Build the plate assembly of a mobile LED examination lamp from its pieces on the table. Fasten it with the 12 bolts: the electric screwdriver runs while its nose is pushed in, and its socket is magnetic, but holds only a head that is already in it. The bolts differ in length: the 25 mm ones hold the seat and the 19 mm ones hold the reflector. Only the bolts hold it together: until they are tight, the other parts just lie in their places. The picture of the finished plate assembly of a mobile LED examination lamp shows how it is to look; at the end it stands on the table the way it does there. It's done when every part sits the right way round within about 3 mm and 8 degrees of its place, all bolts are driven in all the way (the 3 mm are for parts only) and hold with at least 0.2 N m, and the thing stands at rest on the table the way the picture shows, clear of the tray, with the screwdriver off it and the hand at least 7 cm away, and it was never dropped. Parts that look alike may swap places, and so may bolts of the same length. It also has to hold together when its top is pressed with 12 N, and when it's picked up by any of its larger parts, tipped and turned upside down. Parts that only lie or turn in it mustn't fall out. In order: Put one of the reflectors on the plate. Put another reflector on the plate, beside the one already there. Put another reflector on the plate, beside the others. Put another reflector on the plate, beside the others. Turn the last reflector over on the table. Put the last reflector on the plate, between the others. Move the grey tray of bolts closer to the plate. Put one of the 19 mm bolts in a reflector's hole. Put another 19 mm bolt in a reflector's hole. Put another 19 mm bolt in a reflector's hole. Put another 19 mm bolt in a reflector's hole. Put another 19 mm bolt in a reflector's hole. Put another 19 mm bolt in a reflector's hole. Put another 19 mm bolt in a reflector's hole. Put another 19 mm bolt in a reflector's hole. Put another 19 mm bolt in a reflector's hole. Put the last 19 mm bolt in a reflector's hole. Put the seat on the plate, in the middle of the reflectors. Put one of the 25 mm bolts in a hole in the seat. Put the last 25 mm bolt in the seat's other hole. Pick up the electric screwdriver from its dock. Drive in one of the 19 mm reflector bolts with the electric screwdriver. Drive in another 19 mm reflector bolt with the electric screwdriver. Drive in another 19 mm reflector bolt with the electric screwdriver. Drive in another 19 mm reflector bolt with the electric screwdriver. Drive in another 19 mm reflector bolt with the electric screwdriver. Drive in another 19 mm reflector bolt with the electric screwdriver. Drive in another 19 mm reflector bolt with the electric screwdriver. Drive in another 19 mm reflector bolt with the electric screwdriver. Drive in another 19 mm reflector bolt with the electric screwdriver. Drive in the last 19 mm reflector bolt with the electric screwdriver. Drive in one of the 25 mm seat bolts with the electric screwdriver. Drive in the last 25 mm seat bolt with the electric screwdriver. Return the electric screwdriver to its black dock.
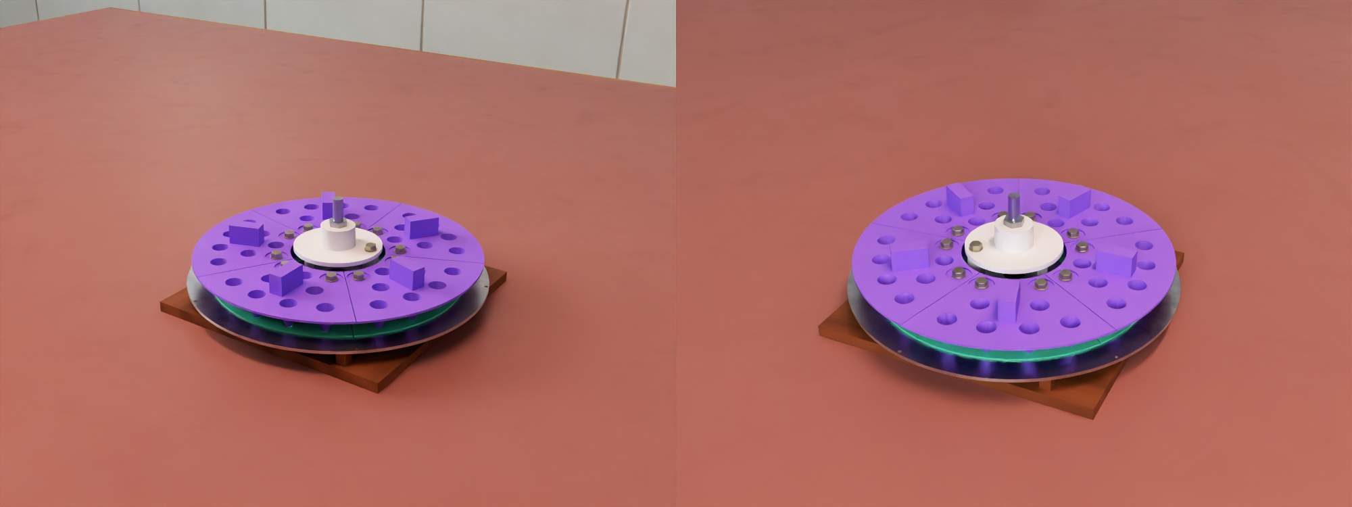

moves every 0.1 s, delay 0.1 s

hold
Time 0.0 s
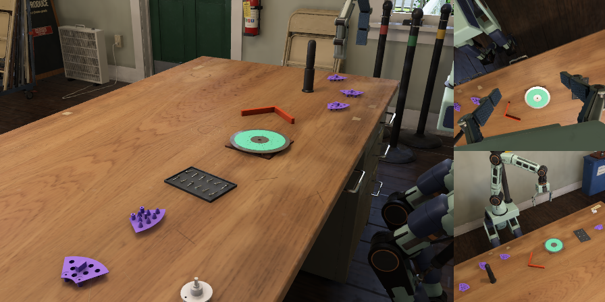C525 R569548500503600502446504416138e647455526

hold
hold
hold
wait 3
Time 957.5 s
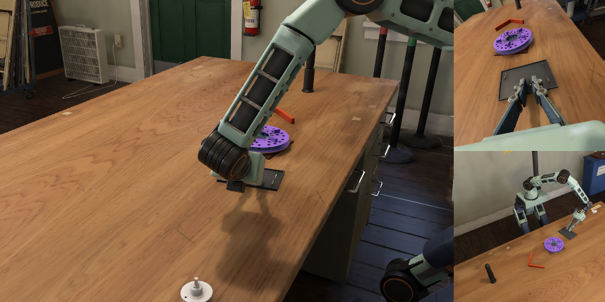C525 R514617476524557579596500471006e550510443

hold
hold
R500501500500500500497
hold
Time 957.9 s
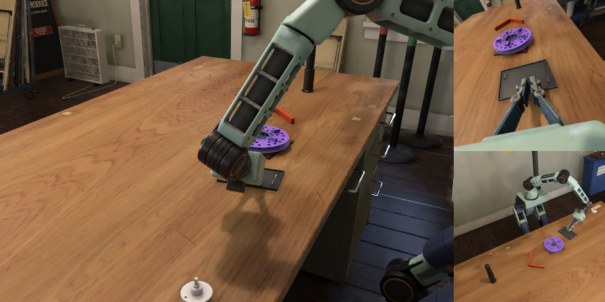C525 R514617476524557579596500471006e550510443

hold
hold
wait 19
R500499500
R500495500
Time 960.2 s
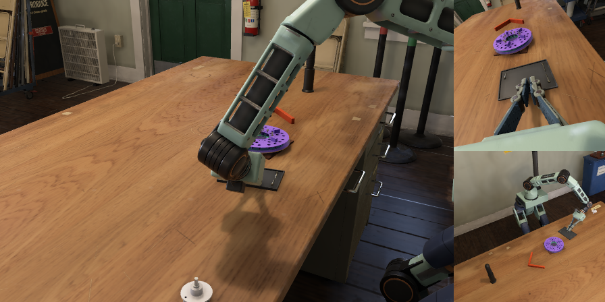C525 R514617476524557579596500471006e550510443

R500488501499500501500
R500481503498500501500
R501472507495501502500
R502465510492502503500
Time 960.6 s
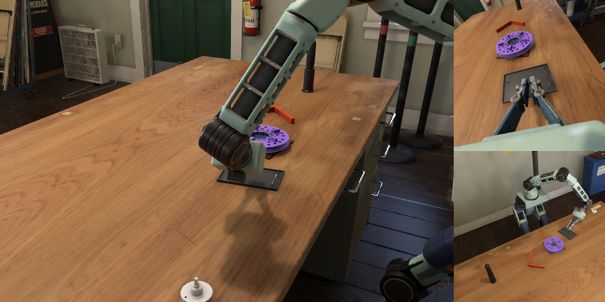C525 R514609477523560576596501471006e554502445

R504460515489503505500
R505459520486503506500
R506458524484504507500
R505460524482504508500
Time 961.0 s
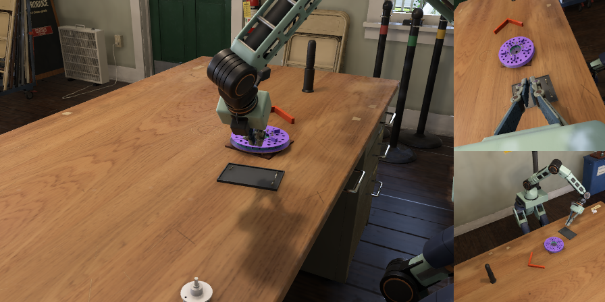C525 R516591485520576562594503466005e569482458

R505465527480505508500
R506472530479505508500
R505480532478505510500
R505485532477505511500
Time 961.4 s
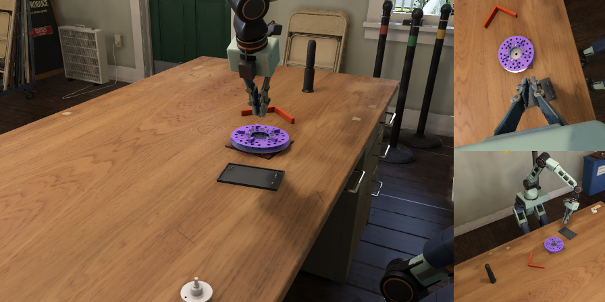C525 R519577500509595529591504458005e587469471

R505494533476505510500
R504503534476505510500
R504513535476505511500e521514549
R505521533477505511500
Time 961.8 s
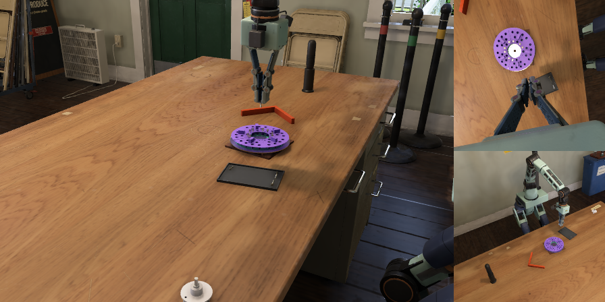C525 R521579512497600498587502451005e598471489

R506530531478505510500
R506537527479504510500
R505541522483503508500
R503541519486503507500
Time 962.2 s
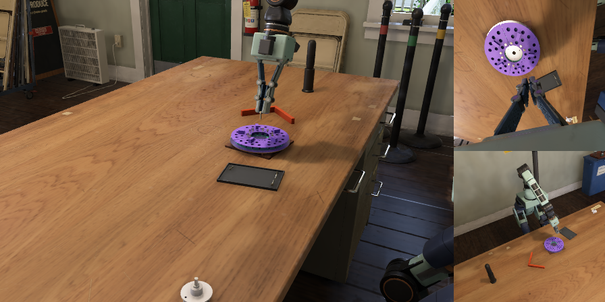C525 R523594524482593469584498446005e604486511

R501535513490503505500
R501528510494502503500
R501518505497501502500
R501510502
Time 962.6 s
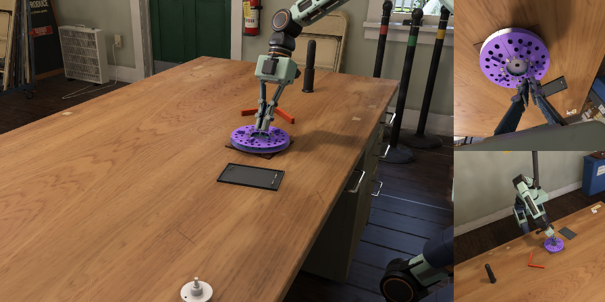C525 R524606529476588458583496444005e605499521

R500504500
hold
hold
hold
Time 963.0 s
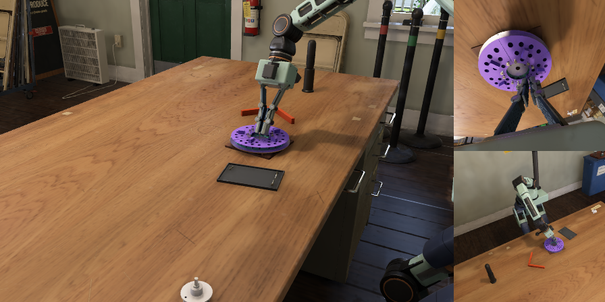C525 R524607529476588459582496444005e605499521

hold
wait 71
R500500501
R501501501
R501501501
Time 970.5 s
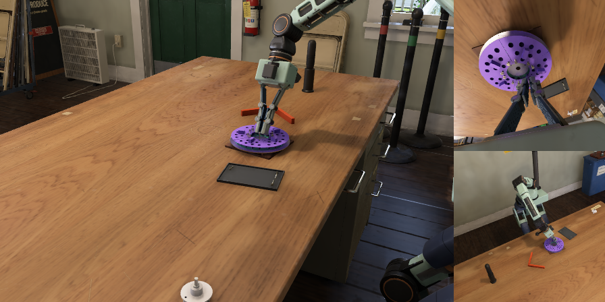C525 R524607529476588459582496444005e605499521

R500501501
R499501501
hold
hold
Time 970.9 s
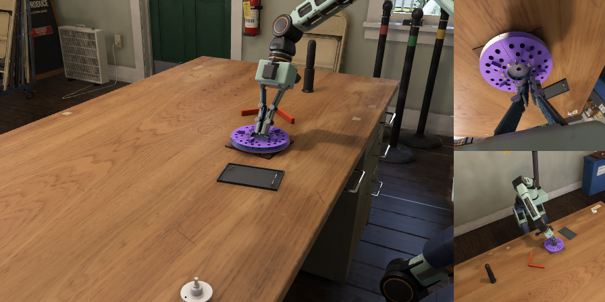C525 R524608529476588459582496444005e605500522

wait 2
R500501500
hold
R500501500
R500501500
hold
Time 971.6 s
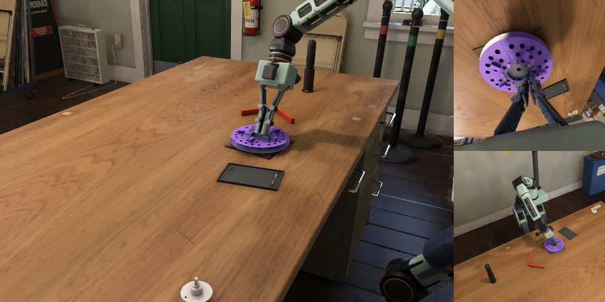C525 R524608529476588459582496444005e605500522

hold
R500501500
hold
R500502500
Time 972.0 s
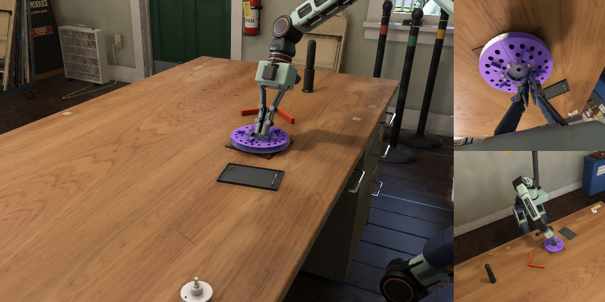C525 R524608529476588459582496444005e605500522

hold
R499501501
hold
R500500500
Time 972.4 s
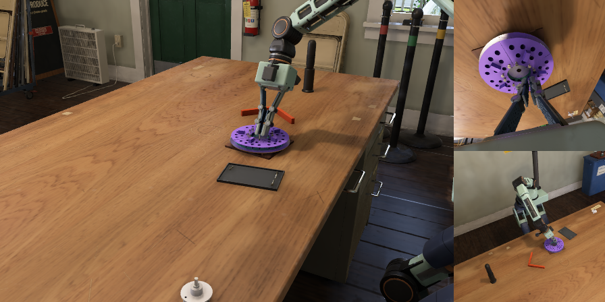C525 R523609529476588459583496444005e605501522

hold
hold
hold
hold
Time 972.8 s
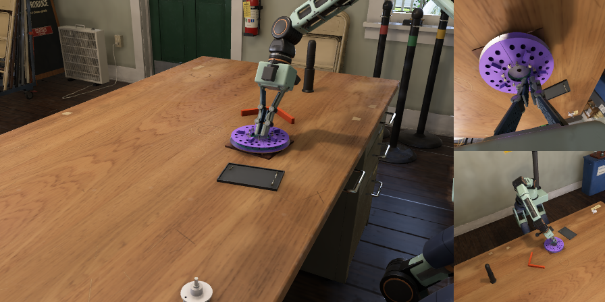C525 R524609529476588459582496444005e605501522

hold
hold
hold
hold
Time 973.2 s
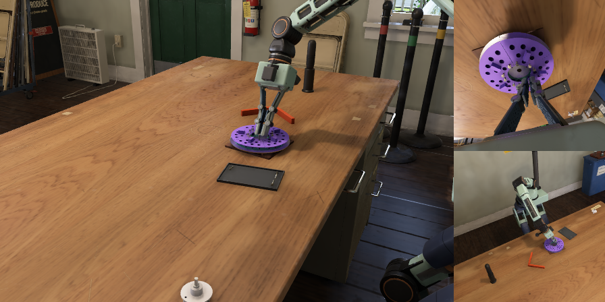C525 R524609529476588459582496444005e605501522

hold
hold
hold
hold
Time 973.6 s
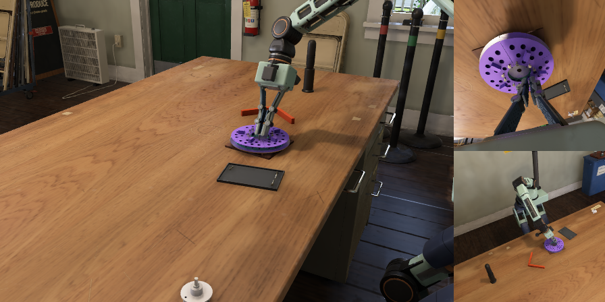C525 R524609529476588459582496444005e605501522

hold
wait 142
R501500500500500500505
hold
R500500500
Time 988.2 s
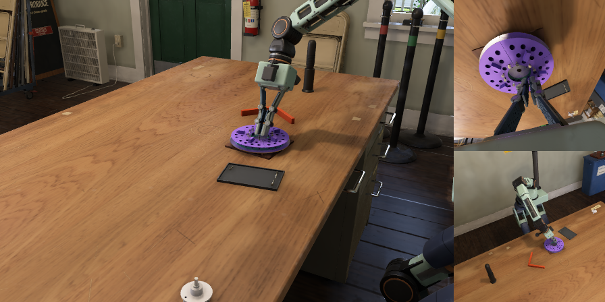C525 R524609529476588459582496444011e605501522

hold
hold
hold
hold
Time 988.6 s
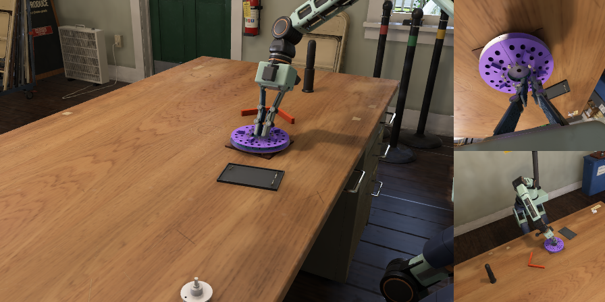C525 R524609529476588459582496444011e605501522

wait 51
R500498500
R500496500
R500492499
R499487499501500499500
R497482496504499498500
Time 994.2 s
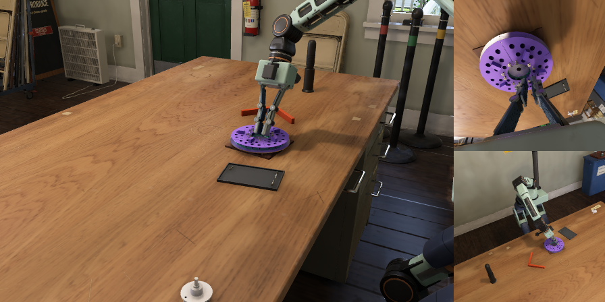C525 R524606529476588459582496443011e605498521

R495478491508499496500
R492477485513499492500
R489478480517498489500
R485483476521497487500
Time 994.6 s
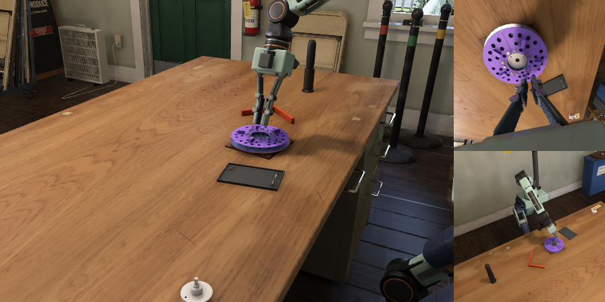C525 R521597525485595472583497444011e599486508

R484488474524498486511
R484494473525498485500
R484499475526497485500
R484504476526497485500
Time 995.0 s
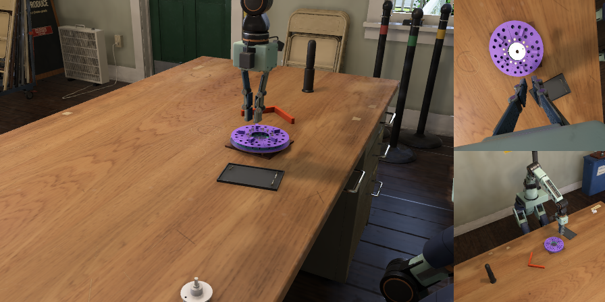C525 R514592514506600507585499447022e582480485

R485507476525498485500
R485513475525498486500
R485519474526497486500
R485525474525497486500
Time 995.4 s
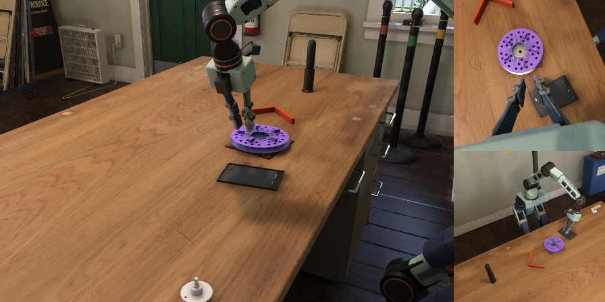C525 R508596503525587543586500450022e562492465

R485529476524498487500
R488529480520498489500
R491525484515498491500
R495518491509498495500
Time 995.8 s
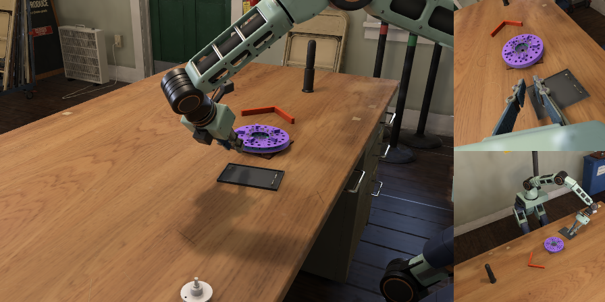C525 R501607493537563568588500452022e548518448

R498512495504499498500
R499505498
hold
R500500500500500500500
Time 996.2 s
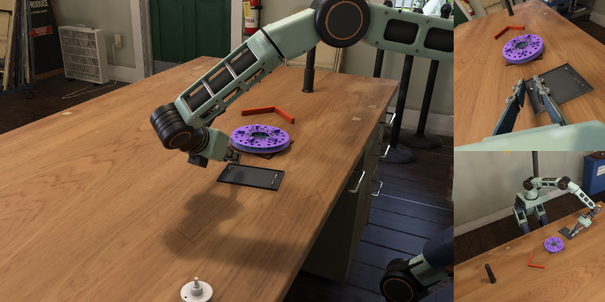C525 R500612491539557572588500453022e546523446

hold
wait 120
R500501500
R499503500500500500489
R499506500
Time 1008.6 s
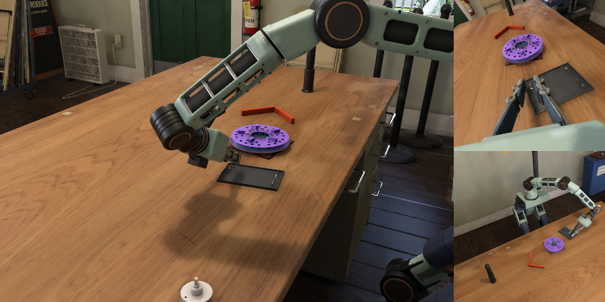C525 R500612491539557572588500453021e546524446

R499508500
R500508500
R501506500
R501503500
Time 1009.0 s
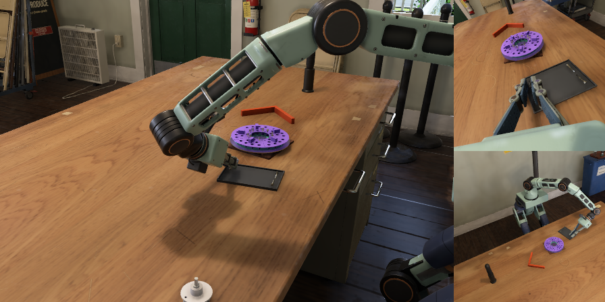C525 R500615491539557572588500453011e546526446

R502502499
R503502499500499500500
R503502499500497500500
R502503499500495500500
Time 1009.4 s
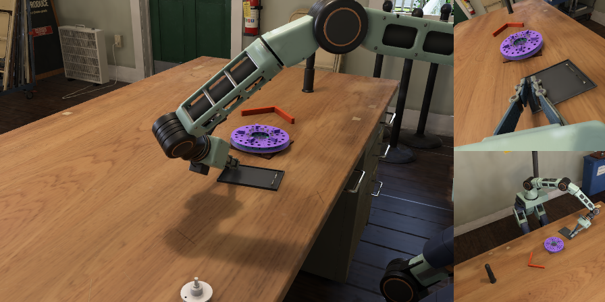C525 R501616491537557573589500455011e546525445

R501503499500494500500
R500502500500495500500
R499501500500496500500
hold
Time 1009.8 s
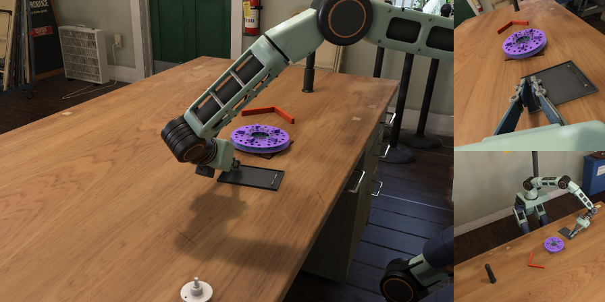C525 R502617491532557576592500462011e547521444

hold
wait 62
R500501500500500500495
hold
hold
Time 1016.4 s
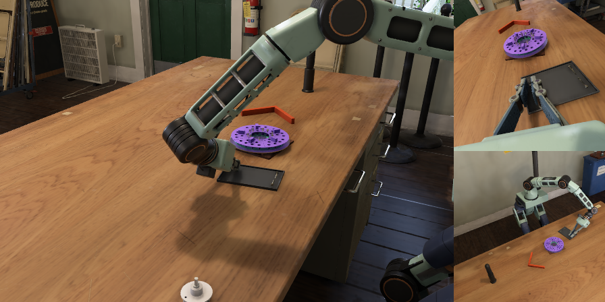C525 R502617491531556576593500462008e547521444

hold
hold
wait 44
R500500500
R500497500
